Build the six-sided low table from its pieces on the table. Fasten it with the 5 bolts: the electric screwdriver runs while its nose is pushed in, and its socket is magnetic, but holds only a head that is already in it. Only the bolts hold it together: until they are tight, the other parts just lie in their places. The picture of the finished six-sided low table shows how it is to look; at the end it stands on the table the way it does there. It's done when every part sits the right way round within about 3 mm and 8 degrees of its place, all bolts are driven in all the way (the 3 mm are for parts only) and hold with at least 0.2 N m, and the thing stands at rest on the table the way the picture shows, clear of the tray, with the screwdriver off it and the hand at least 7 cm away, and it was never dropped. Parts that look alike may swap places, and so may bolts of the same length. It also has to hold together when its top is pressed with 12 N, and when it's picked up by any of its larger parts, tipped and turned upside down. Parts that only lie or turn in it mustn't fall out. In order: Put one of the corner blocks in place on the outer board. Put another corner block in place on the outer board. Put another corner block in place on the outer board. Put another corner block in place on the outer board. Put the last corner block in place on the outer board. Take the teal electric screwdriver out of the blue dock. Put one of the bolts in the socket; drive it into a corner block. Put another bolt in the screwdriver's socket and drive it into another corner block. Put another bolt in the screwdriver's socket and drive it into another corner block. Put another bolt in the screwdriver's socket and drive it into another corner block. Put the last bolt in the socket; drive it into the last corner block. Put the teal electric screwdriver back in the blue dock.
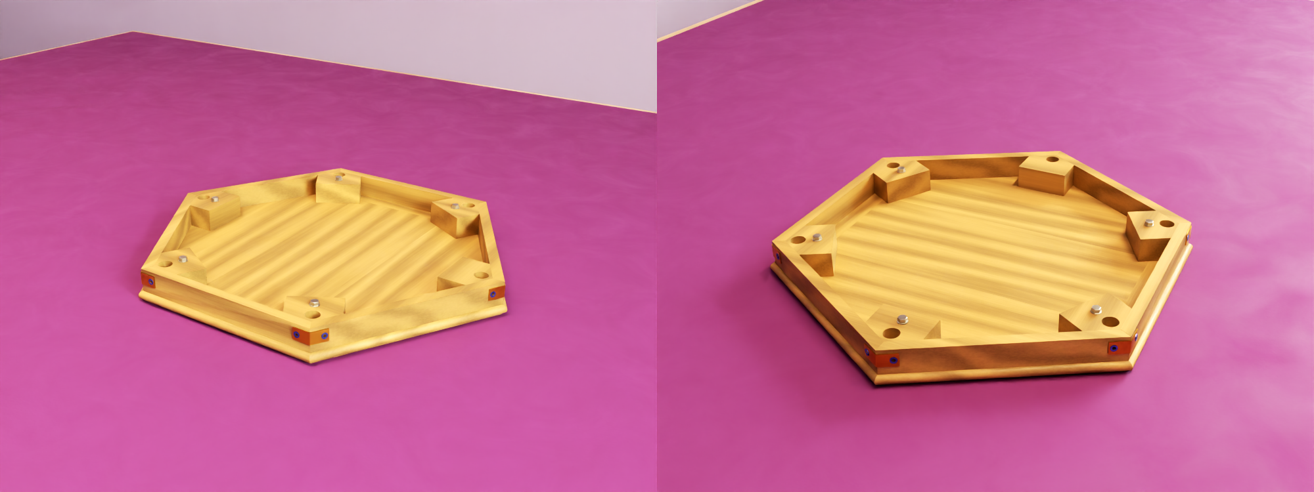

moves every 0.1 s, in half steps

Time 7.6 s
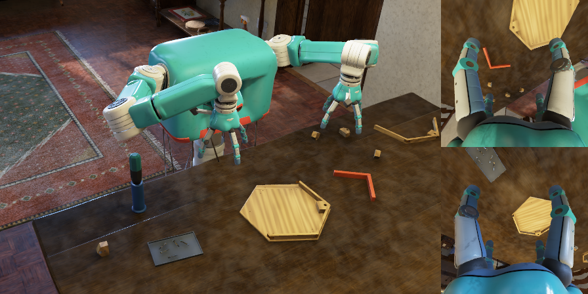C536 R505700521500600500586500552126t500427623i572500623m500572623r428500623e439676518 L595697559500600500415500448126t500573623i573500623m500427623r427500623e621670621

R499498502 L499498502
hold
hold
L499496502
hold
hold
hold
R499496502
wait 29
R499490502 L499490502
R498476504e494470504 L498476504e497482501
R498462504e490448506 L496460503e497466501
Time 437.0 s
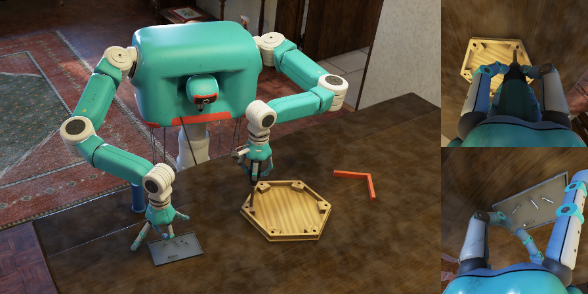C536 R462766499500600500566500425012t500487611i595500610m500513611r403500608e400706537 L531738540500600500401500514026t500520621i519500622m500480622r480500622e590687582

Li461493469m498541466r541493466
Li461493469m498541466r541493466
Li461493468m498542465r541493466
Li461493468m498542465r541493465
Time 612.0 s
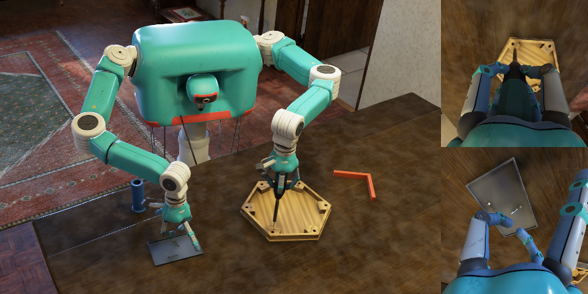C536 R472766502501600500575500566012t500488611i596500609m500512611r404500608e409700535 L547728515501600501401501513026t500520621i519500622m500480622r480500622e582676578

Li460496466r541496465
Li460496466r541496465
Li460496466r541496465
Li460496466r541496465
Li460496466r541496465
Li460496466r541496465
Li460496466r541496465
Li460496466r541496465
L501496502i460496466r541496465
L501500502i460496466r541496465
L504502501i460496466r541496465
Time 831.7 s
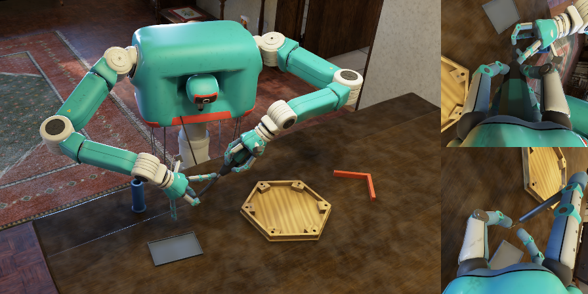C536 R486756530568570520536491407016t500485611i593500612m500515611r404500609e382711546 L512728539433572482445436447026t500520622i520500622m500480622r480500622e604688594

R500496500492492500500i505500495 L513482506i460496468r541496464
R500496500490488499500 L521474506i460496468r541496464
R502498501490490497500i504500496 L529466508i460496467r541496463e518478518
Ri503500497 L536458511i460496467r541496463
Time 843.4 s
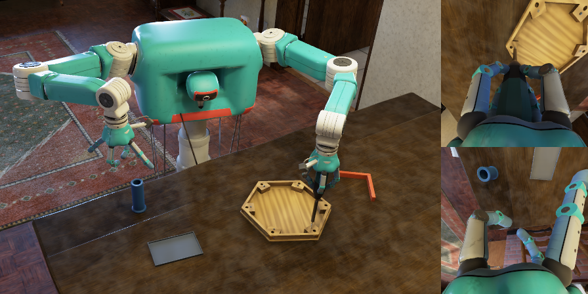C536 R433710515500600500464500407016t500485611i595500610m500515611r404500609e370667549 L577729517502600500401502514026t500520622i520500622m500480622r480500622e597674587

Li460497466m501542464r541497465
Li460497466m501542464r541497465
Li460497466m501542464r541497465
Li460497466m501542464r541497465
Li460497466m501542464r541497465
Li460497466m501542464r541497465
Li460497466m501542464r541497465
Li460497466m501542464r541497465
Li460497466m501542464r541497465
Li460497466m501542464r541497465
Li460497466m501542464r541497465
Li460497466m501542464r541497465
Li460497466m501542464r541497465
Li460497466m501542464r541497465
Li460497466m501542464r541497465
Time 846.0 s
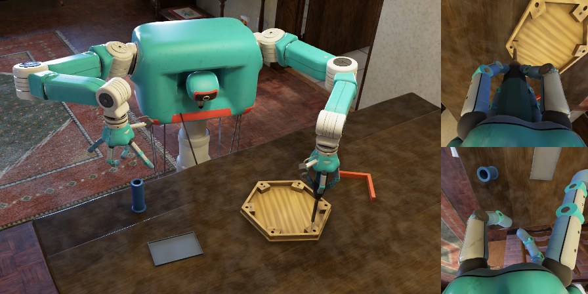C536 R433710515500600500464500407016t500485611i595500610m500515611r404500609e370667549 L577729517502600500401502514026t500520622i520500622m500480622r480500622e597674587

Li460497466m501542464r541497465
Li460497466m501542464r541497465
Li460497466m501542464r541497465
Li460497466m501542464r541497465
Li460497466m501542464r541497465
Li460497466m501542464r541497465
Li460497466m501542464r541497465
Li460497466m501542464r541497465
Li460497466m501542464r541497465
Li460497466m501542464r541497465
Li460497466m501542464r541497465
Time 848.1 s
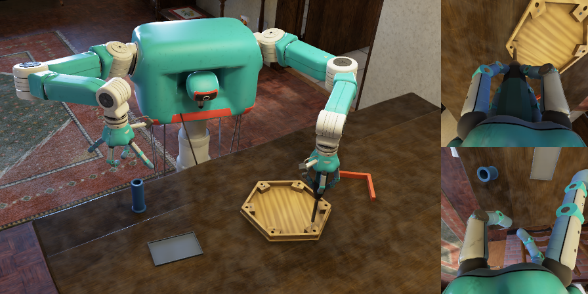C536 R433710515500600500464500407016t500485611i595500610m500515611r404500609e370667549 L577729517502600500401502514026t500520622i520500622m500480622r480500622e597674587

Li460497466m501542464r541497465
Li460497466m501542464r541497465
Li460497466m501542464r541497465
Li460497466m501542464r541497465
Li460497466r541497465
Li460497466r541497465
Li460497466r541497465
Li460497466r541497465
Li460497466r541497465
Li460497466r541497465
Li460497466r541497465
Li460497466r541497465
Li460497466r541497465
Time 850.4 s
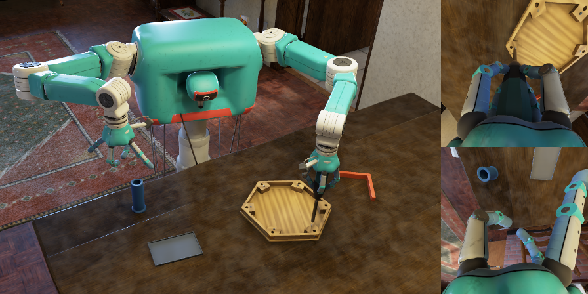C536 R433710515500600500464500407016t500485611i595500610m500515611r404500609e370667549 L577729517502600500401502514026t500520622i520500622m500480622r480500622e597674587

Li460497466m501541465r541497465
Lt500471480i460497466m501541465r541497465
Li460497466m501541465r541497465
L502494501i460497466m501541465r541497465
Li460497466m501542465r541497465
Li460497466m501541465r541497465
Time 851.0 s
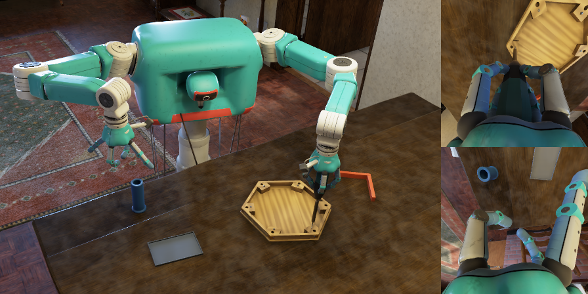C536 R433710515500600500464500407016t500485611i595500610m500515611r404500609e370667549 L577729517502600500401502514026t500520622i520500622m500480622r480500622e596674587

Li460497466m501541465r541497465
Li460497466m501541465r541497465
Li460497466m501541465r541497465
Li460497466m501541465r541497465
Li460497466m501541465r541497465
Li460497466m501541465r541497465
Li460497466m501541465r541497465
Li460497466m501541465r541497465
Li460497466m501541465r541497465
Li460497466m501541465r541497465
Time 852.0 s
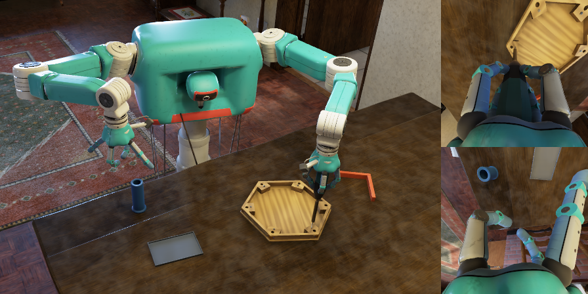C536 R433710515500600500464500407016t500485611i595500610m500515611r404500609e370667549 L577729517502600500401502514026t500520622i520500622m500480622r480500622e596674587

Li460497466m501541465r541497465
Li459497466m501541465r541497465
Li459497466m501541465r541497465
Li460497466m501541465r541497465
Li460497466m501541465r541497465
Li460497466m501541465r541497465
Li459497466m501541465r541497465
Li459497466m501541465r541497465
Li459497466m501541465r541497465
Li459497466m501541465r541497465
Li459497466m501541465r541497465
Li459497466m501541465r541497465
Li459497466m501541465r541497465
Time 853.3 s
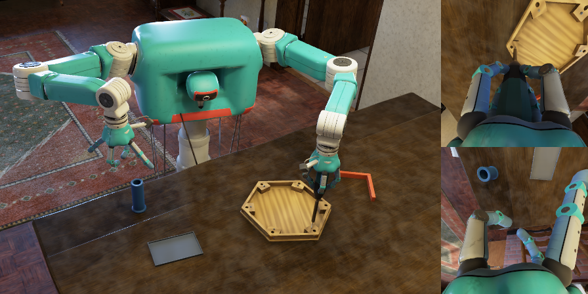C536 R433710515500600500464500407016t500485611i595500610m500515611r404500609e370667549 L577729517502600500401502514026t500520622i520500622m500480622r480500622e596674587

Li459497466m501541465r541497465
Li459497466m501541465r541497465
Li459497466m501541465r541497465
Li459497466m501541465r541497465
Li459497466m501541465r541497465
Li459497466m501541465r541497465
Li459497466m501541465r541497465
Li459497466m501541465r541497465
Li459497466m501541465r541497465
Li459497466m501541465r541497465
Li459497466m501541465r541497465
Li459497466m501541465r541497465
Li459497466m501541465r541497465
Li459497466m501541465r541497465
Li459497466m501541465r541497465
Li459497466m501541465r541497465
Li459497466m501541465r541497465
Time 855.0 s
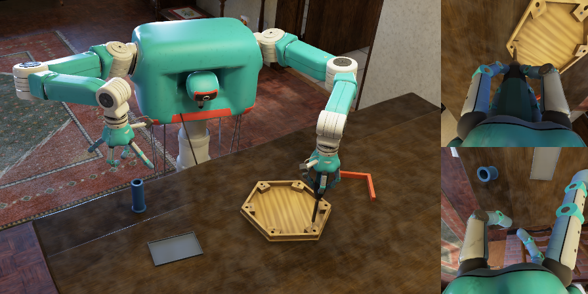C536 R433710515500600500464500407016t500485611i595500610m500515611r404500609e370667549 L577729517502600500401502514026t500520622i520500622m500480622r480500622e596674587

Li459497466m501541465r541497465
Li459497466m501541465r541497465
Li459497466m501541465r541497465
Li459497466m501541465r541497465
Li459497466m501541465r541497465
Li459497466m501541465r541497465
Li459497466m501541465r541497465
Li459497466m501541465r541497465
Li459497466m501541465r541497465
Li459497466m501541465r541497465
Li459497466m501541465r541497465
Li459497466m501541465r541497465
Li459497466m501541465r541497465
Li459497466m501541465r541497465
Li459497466m501541465r541497465
Li459497466m501541465r541497465
Li459497465m501541465r541497465
Li459497465m501541465r541497465
Li459497466m501541465r541497465
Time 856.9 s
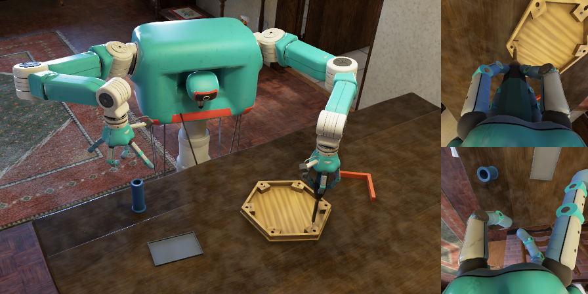C536 R433710515500600500464500407016t500485611i595500610m500515611r404500609e370667549 L577729517502600500401502514026t500520622i520500622m500480622r480500622e596674587

Li459497466m501541465r541497465
Li459497466m501541465r541497465
Li459497465m501541465r541497465
Li459497465m501541465r541497465
Li459497466m501541466r541497466
Li459497466m501541466r541497466
Li459497466m501541465r541497465
Li459497465m501541465r541497465
Li459497465m501541465r541497465
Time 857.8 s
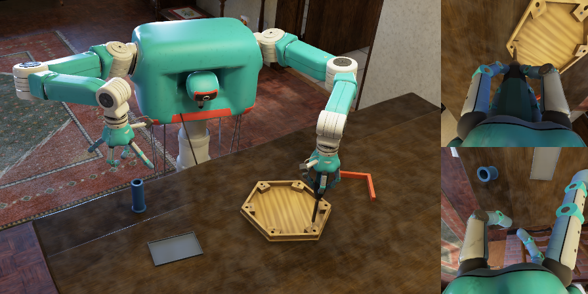C536 R433710515500600500464500407016t500485611i595500610m500515611r404500609e370667549 L577729517502600500401502514026t500520622i520500622m500480622r480500622e596674587

Li459497466m501541466r541497466
Li459497466m501541466r541497466
Li459497466m501541466r541497466
Li459497465m501541465r541497465
Li459497466m501541466r541497466
Li459497466m501541466r541497466
Li459497466m501541466r541497466
Li459497466m501541466r541497466
Li459497466m501541466r541497466
Li459497466m501541466r541497466
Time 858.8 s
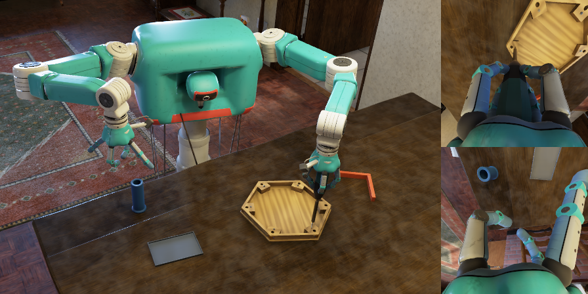C536 R433710515500600500464500407016t500485611i595500610m500515611r404500609e370667549 L577729517502600500401502514026t500520622i520500622m500480622r480500622e596674587

Li459497466m501541466r541497466
Li459497466m501541466r541497466
Li459497466m501541466r541497466
Li459497466m501541466r541497466
Li459497466m501541466r541497466
Li459497466m501541466r541497466
Li459497466m501541466r541497466
Li459497466m501541466r541497466
Li459497466m501541466r541497466
Li459497466m501541466r541497466
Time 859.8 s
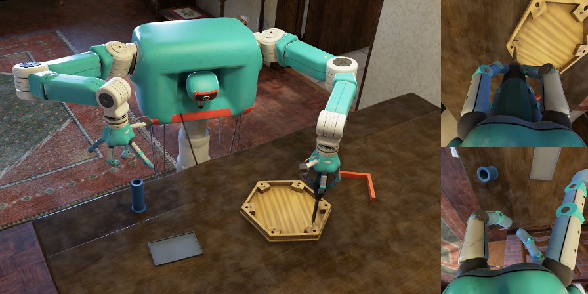C536 R433710515500600500464500407016t500485611i595500610m500515611r404500609e370667549 L577729517502600500401502514026t500520622i520500622m500480622r480500622e596674587

Li459497466m501541466r541497466
Li459497466m501541466r541497466
Li459497466m501541466r541497466
Li459497466m501541466r541497466
Li459497466m501541466r541497466
Li459497466m501541466r541497466
Li459497466m501541466r541497466
Li459497466m501541466r541497466
Li459497466m501541466r541497466
Li459497466m501541466r541497466
Li459497466m501541466r541497466
Li459497466m501541466r541497466
Li459497466m501541466r541497466
Li459497466m501541466r541497466
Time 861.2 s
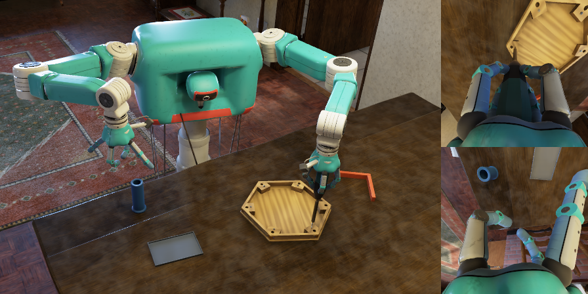C536 R433710515500600500464500407016t500485611i595500610m500515611r404500609e370667549 L577729517502600500401502514026t500520622i520500622m500480622r480500622e596674587

Li459497466m501541466r541497466
Li459497466m501541466r541497466
Li459497466m501541466r541497466
Li459497466m501541466r541497466
Li459497466m501541466r541497466
Li459497466m501541466r541497466
Li459497466m501541466r541497466
Li459497466m501541466r541497466
Li459497466m501541466r541497466
Li459497466m501541466r541497466
Li459497466m501541466r541497466
Li459497466m501541466r541497466
Li459497466m501541466r541497466
Li459497466m501541466r541497466
Li459497466m501541466r541497466
Li459497466m501541466r541497466
Li459497466m501541466r541497466
Li459497466m501541466r541497466
Li459497466m501541466r541497466
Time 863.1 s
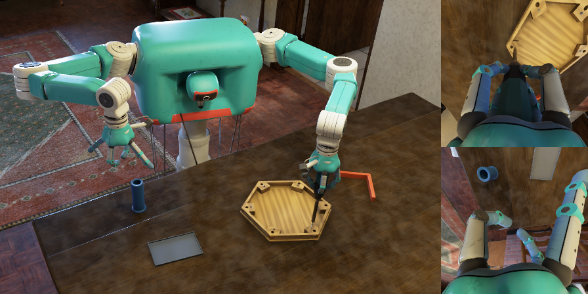C536 R433710515500600500464500407016t500485611i595500610m500515611r404500609e370667549 L577729517502600500401502514026t500520622i520500622m500480622r480500622e596674587

Li459497466m501541466r541497466
Li459497466m501541466r541497466
Li459497466m501541466r541497466
Li459497466m501541466r541497466
Li459497466m501541466r541497466
Li459497466m501541466r541497466
Li459497466m501541466r541497466
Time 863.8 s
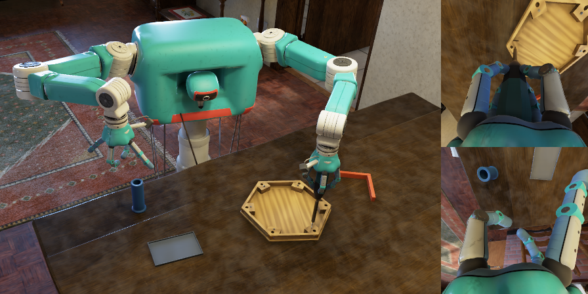C536 R433710515500600500464500407016t500485611i595500610m500515611r404500609e370667549 L577729517502600500401502514026t500520622i520500622m500480622r480500622e596674587

Li459497466m501541466r541497466
Li459497466m501541466r541497466
Li459497466m501541466r541497466
Li459497466m501541466r541497466
Li459497466m501541466r541497466
Li459497466m501541466r541497466
Li459497466m501541466r541497466
Li459497466m501541466r541497466
Li459497466m501541466r541497466
Li459497466m501541466r541497466
Li459497466m501541466r541497466
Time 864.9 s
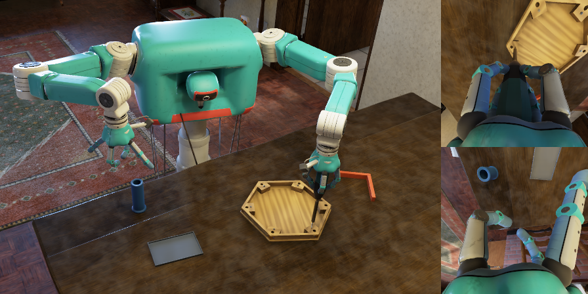C536 R433710515500600500464500407016t500485611i595500610m500515611r404500609e370667549 L577729517502600500401502514026t500520622i520500622m500480622r480500622e596674587

Li459497466m501541466r541497466
Li459497466m501541466r541497466
Li459497466m501541466r541497466
Li459497466m501541466r541497466
Li459497466m501541466r541497466
Li459497466m501541466r541497466
Li459497466m501541466r541497466
Li459497466m501541466r541497466
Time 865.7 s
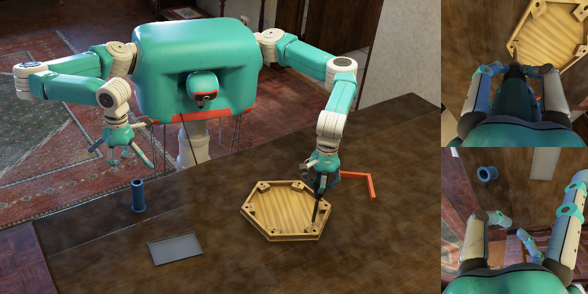C536 R433710515500600500464500407016t500485611i595500610m500515611r404500609e370667549 L577729517502600500401502514026t500520622i520500622m500480622r480500622e596674587

Li459497466m501541466r541497466
Li459497466m501541466r541497466
Li459497466m501541466r541497466
Li459497466m501541466r541497466
Li459497466m501541466r541497466
Li459497465m501541466r541497466
Li459497465m501541466r541497466
Li459497466m501541466r541497466
Li459497466m501541466r541497466
Li459497466m501541466r541497466
Li459497465m501541466r541497466
Li459497465m501541466r541497466
Li459497465m501541466r541497466
Li459497466m501541466r541497466
Li459497466m501541466r541497466
Li459497465m501541466r541497466
Li459497465m501541466r541497466
Li459497465m501541466r541497466
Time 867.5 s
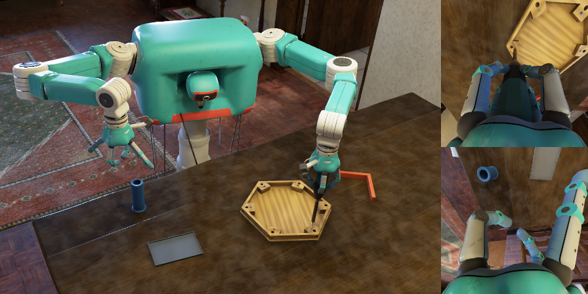C536 R433710515500600500464500407016t500485611i595500610m500515611r404500609e370667549 L577729517502600500401502514026t500520622i520500622m500480622r480500622e596674587

L497496503i459497465m501541466r541497466
L498498501i459497465m501541466r541497466
L499500502i459497465m501541466r541497466
L499500502i459497465m501541466r541497466
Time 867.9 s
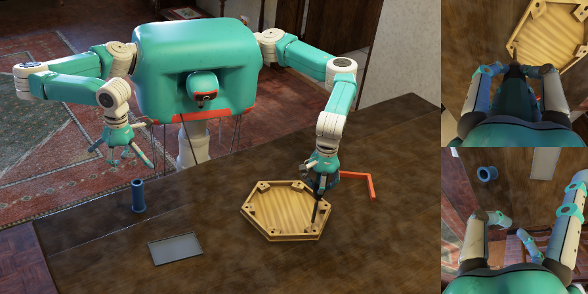C536 R433710515500600500464500407016t500485611i595500610m500515611r404500609e370667549 L577730517502600500401502514026t500520622i520500622m500480622r480500622e596674587

L499498502i459497465m501541466r541497466
L499498502i459497465m501541466r541497466
L499500502i459497465m501541466r541497466
L499502504i459497465m501541466r541497466
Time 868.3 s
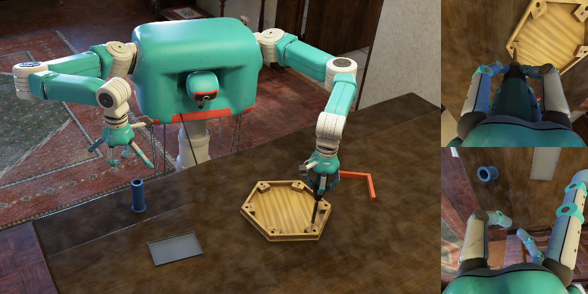C536 R433710515500600500464500407016t500485611i595500610m500515611r404500609e370667549 L577731517502600500401502514026t500520621i520500622m500480622r480500622e596674587

L499506504i459497465m501541466r541497466
L499494502i459497466m501541466r541497466
Li459497466m501541466r541497466
Li459497465m501541466r541497466
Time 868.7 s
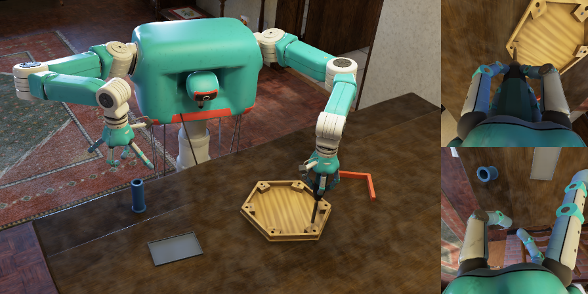C536 R433710515500600500464500407016t500485611i595500610m500515611r404500609e370667549 L577731517502600500401502514026t500520621i520500622m500480622r480500622e596674587

Li459497465m501541466r541497466
Li459497465m501541466r541497466
Li459497465m501541466r541497466
Li459497465m501541466r541497466
Li459497465m501541466r541497466
Li459497465m501541466r541497466
Li459497465m501541466r541497466
Li459497465m501541466r541497466
Li459497465m501541466r541497466
Li459497465m501541466r541497466
Li459497465m501541466r541497466
Li459497465m501541466r541497466
Li459497465m501541466r541497466
Li459497465m501541466r541497466
Li459497465m501541466r541497466
Li459497465m501541466r541497466
Li459497465m501541466r541497466
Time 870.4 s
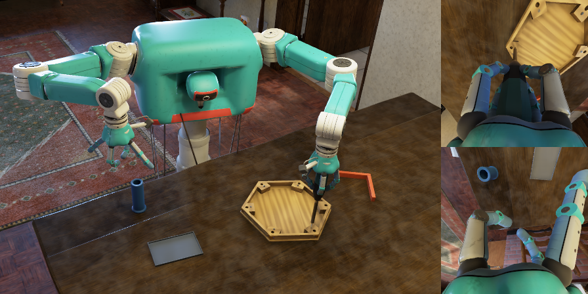C536 R433710515500600500464500407016t500485611i595500610m500515611r404500609e370667549 L577731517502600500401502514026t500520622i520500622m500480622r480500622e596674587

Li459497465m501541466r541497466
Li459497465m501541466r541497466
Li459497465m501541466r541497466
Li459497465m501541466r541497466
Li459497465m501541466r541497466
Li459497465m501541466r541497466
Li459497465m501541466r541497466
Li459497465m501541466r541497466
Li459497465m501541466r541497466
Li459497465m501541466r541497466
Li459497465m501541466r541497466
Li459497465m501541466r541497466
Li459497465m501541466r541497466
Li459497465m501541466r541497466
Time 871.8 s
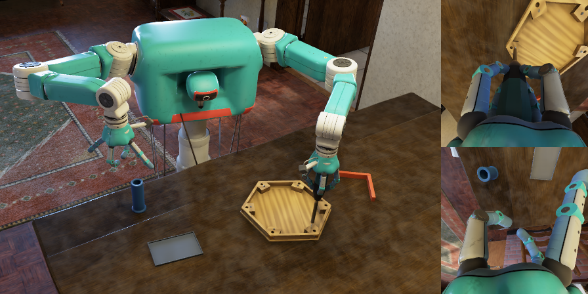C536 R433710515500600500464500407016t500485611i595500610m500515611r404500609e370667549 L577731517502600500401502514026t500520621i520500622m500480622r480500622e596674587

Li459497465m501541466r541497466
Li459497465m501541466r541497466
Li459497465m501541466r541497466
Li459497465m501541466r541497466
Li459497465m501541466r541497466
Li459497465m501541466r541497466
Li459497465m501541466r541497466
Li459497465m501541466r541497466
Li459497465m501541466r541497466
Li459497465m501541466r541497466
Li459497465m501541466r541497466
Li459497465m501541466r541497466
Li459497465m501541466r541497466
Li459497465m501541466r541497466
Li459497465m501541466r541497466
Li459497465m501541466r541497466
Li459497465m501541466r541497466
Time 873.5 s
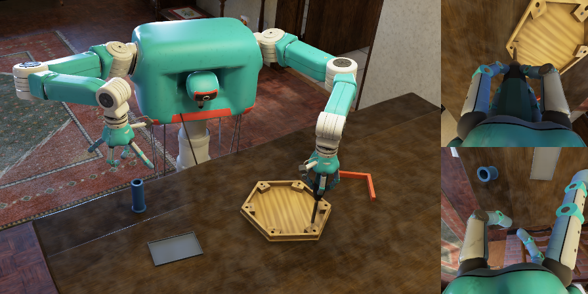C536 R433710515500600500464500407016t500485611i595500610m500515611r404500609e370667549 L577731517502600500401502514026t500520622i520500622m500480622r480500622e596674587

Li459497465m501541466r541497466
Li459497465m501541466r541497466
Li459497465m501541466r541497466
Li459497465m501541466r541497466
Li459497465m501541466r541497466
Li459497465m501541466r541497466
Li459497465m501541466r541497466
Li459497465m501541466r541497466
Li459497465m501541466r541497466
Li459497465m501541466r541497466
Li459497465m501541466r541497466
Li459497465m501541466r541497466
Li459497465m501541466r541497466
Li459497465m501541466r541497466
Li459497465m501541466r541497466
Li459497465m501541466r541497466
Li459497465m501541466r541497466
Li459497465m501541466r541497466
Li459497465m501541466r541497466
Li459497465m501541466r541497466
Li459497465m501541466r541497466
Li459497465m501541466r541497466
Li459497465m501541466r541497466
Li459497465m501541466r541497466
Li459497465m501541466r541497466
Li459497465m501541466r541497466
Li459497465m501541466r541497466
Li459497465m501541466r541497466
Li459497465m501541466r541497466
L499494502i459497465m501541466r541497466
L499492502i459497465m501541466r541497466
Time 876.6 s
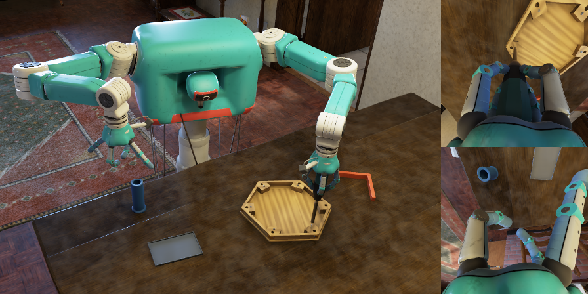C536 R433710515500600500464500407016t500485611i595500610m500515611r404500609e370667549 L577731517502600500401502514026t500520622i520500622m500480622r480500622e596674587

L499490502i459497465m501541466r541497466
Li459497465m501541466r541497466
L501494502i459497465m501541466r541497466
L501498502t500471479i459497465m501541466r541497466
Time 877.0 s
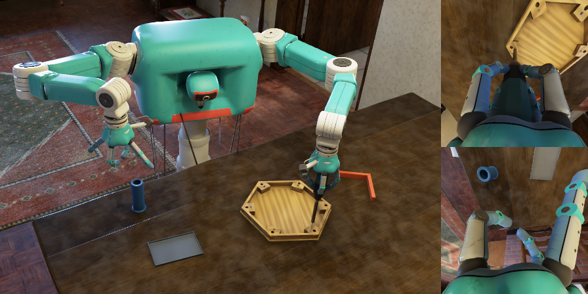C536 R433710515500600500464500407016t500485611i595500610m500515611r404500609e370667549 L577730517502600500401502514026t500520621i520500622m500480622r480500622e596674587

L501500502i459497465m501541466r541497466
L499500504i459497465m501541466r541497466
L499500504t500471480i459497465m501541466r541497466
L499500502i459497465m501541466r541497466
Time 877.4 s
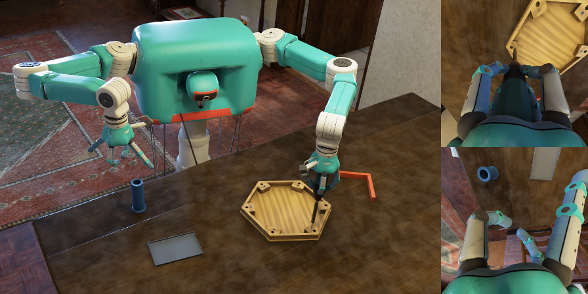C536 R433710515500600500464500407016t500485611i595500610m500515611r404500609e370667549 L577731517502600500401502514026t500520621i520500622m500480622r480500622e597674587

L499502502i459497465m501541466r541497466
L499496502i459497465m501541466r541497466
L499494502i459497465m501541466r541497466
Li459497465m501541466r541497466
Li459497465m501541466r541497466
Li459497465m501541466r541497466
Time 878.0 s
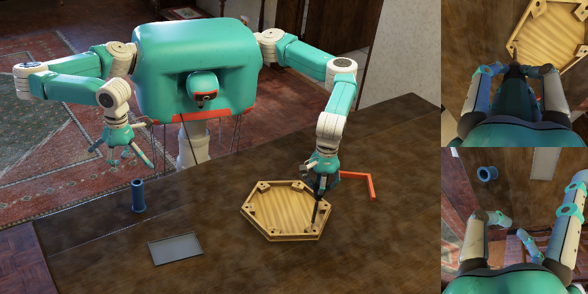C536 R433710515500600500464500407016t500485611i595500610m500515611r404500609e370667549 L577731517502600500401502514026t500520621i520500622m500480622r480500622e597674587

Li459497465m501541466r541497466
Li459497465m501541466r541497466
Li459497465m501541466r541497466
Li459497465m501541466r541497466
Li459497465m501541466r541497466
Li459497465m501541466r541497466
Li459497465m501541466r541497466
Li459497465m501541466r541497466
Li459497465m501541466r541497466
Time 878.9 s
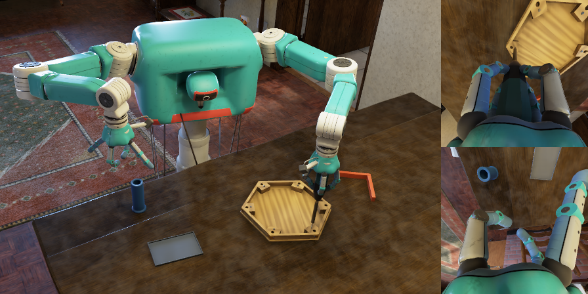C536 R433710515500600500464500407016t500485611i595500610m500515611r404500609e370667549 L577731517502600500401502514026t500520621i520500622m500480622r480500622e597674587

Li459497465m501541466r541497466
Li459497465m501541466r541497466
Li459497465m501541466r541497466
Li459497465m501541466r541497466
Li459497465m501541466r541497466
Li459497465m501541466r541497466
Li459497465m501541466r541497466
Li459497465m501541466r541497466
Li459497465m501541466r541497466
Li459497465m501541466r541497466
Li459497465m501541466r541497466
Li459497465m501541466r541497466
Li459497465m501541466r541497466
Li459497465m501541466r541497466
Li459497465m501541466r541497466
Li459497465m501541466r541497466
Li459497465m501541466r541497466
Li459497465m501541466r541497466
Li459497465m501541466r541497466
Li459497465m501541466r541497466
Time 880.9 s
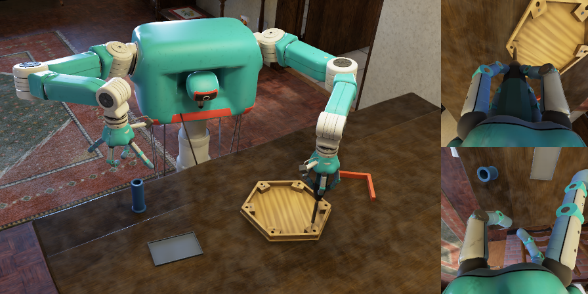C536 R433710515500600500464500407016t500485611i595500610m500515611r404500609e370667549 L577731517502600500401502514026t500520621i520500622m500480622r480500622e597674587

Li459497465m501541466r541497466
Li459497465m501541466r541497466
Li459497465m501541466r541497466
Li459497465m501541466r541497466
Li459497465m501541466r541497466
Li459497465m501541466r541497466
Li459497465m501541466r541497466
Li459497465m501541466r541497466
Li459497465m501541466r541497466
Li459497465m501541466r541497466
Li459497465m501541466r541497466
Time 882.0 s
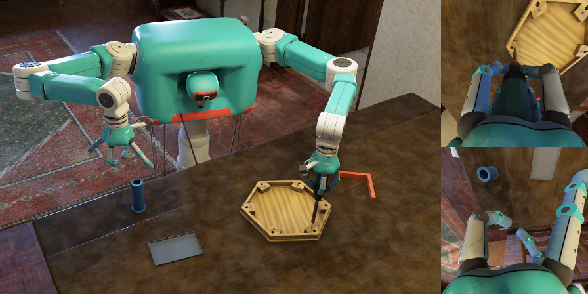C536 R433710515500600500464500407016t500485611i595500610m500515611r404500609e370667549 L577731517502600500401502514026t500520621i520500622m500480622r480500622e597674587

Li459497465m501541466r541497466
Li459497465m501541466r541497466
Li459497465m501541466r541497466
Li459497465m501541466r541497466
Li459497465m501541466r541497466
Li459497465m501541466r541497466
Li459497465m501541466r541497466
Li459497465m501541466r541497466
Li459497465m501541466r541497466
Li459497465m501541466r541497466
Li459497465m501541466r541497466
Li459497465m501541466r541497466
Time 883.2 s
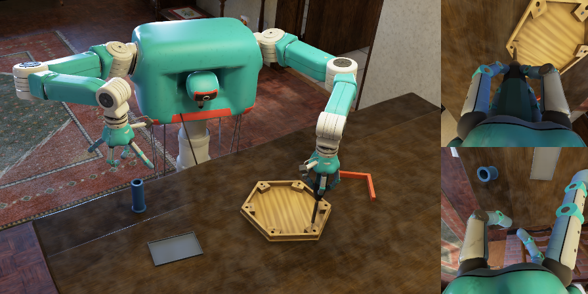C536 R433710515500600500464500407016t500485611i595500610m500515611r404500609e370667549 L577731517502600500401502514026t500520621i520500622m500480622r480500622e597674587

Li459497465m501541466r541497466
Li459497465m501541466r541497466
Li459497465m501541466r541497466
Li459497465m501541466r541497466
Li459497465m501541466r541497466
Li459497465m501541466r541497466
Li459497465m501541466r541497466
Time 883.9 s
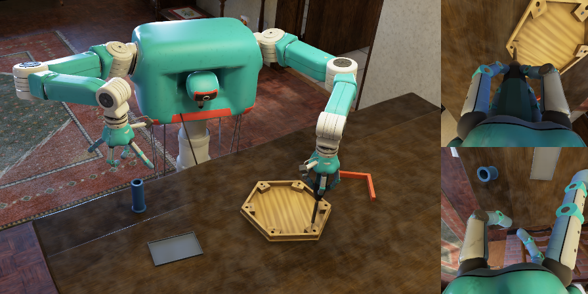C536 R433710515500600500464500407016t500485611i595500610m500515611r404500609e370667549 L577731517502600500401502514026t500520621i520500622m500480622r480500622e597674587

Li459497465m501541466r541497466
Li459497465m501541466r541497466
Li459497465m501541466r541497466
Li459497465m501541466r541497466
Li459497465m501541466r541497466
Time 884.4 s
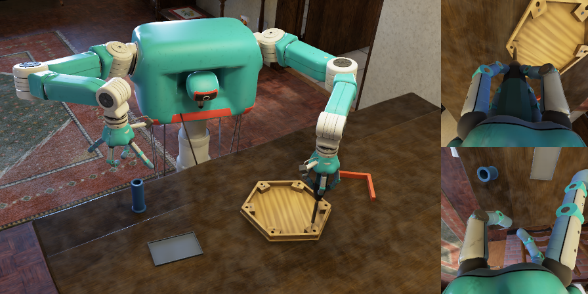C536 R433710515500600500464500407016t500485611i595500610m500515611r404500609e370667549 L577731517502600500401502514026t500520621i520500622m500480622r480500622e597674587

Li459497465m501541466r541497466
Li459497465m501541466r541497466
Li459497465m501541466r541497466
Li459497465m501541466r541497466
Li459497465m501541466r541497466
Li459497465m501541466r541497466
Li459497465m501541466r541497466
Li459497465m501541466r541497466
Li459497465m501541466r541497466
Li459497465m501541466r541497466
Li459497465m501541466r541497466
Li459497465m501541466r541497466
L499492502i459497465m501541466r541497466
L501490502i459497465m501541466r541497466
